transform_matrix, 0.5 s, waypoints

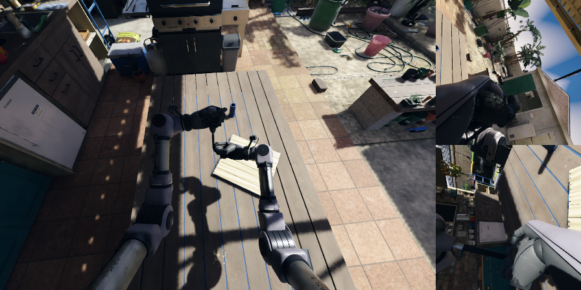R 554 23 1005, -25 96 15, 73 29 -62, 0, tips 15 41 108, 21 52 109, 5 45 63, -12 43 56, -28 40 51. L 586 -33 1190, -46 -84 28, -82 52 22, 0, tips 35 -62 103, 21 -36 70, 5 -35 69, -11 -32 64, -26 -32 57. Base. Head 0 60. Camera 226 0 1617, 50 0 -87, 0 -100 0
right matrix: 0.638 0.728 -0.250 0.554 0.043 0.291 0.956 0.023 0.769 -0.621 0.154 1.005; gripper: 0.000; thumb: 0.015 0.041 0.108; index: 0.021 0.052 0.109; middle: 0.005 0.045 0.063; ring: -0.012 0.043 0.056; little: -0.028 0.040 0.051
left matrix: 0.328 -0.824 -0.462 0.586 0.131 0.524 -0.842 -0.033 0.936 0.215 0.280 1.190; gripper: 0.000; thumb: 0.035 -0.062 0.103; index: 0.021 -0.036 0.070; middle: 0.005 -0.035 0.069; ring: -0.011 -0.032 0.064; little: -0.026 -0.032 0.057
base: 0.000 0.000 0.000
head: -0.002 1.048

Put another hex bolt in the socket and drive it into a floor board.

right thumb: 0.016 0.044 0.107; index: 0.020 0.047 0.105; ring: -0.012 0.043 0.057
left matrix: 0.328 -0.824 -0.461 0.586 0.128 0.523 -0.843 -0.033 0.936 0.217 0.277 1.190; thumb: 0.035 -0.064 0.103; index: 0.020 -0.044 0.056; middle: 0.007 -0.043 0.058; ring: -0.010 -0.045 0.056; little: -0.026 -0.041 0.048
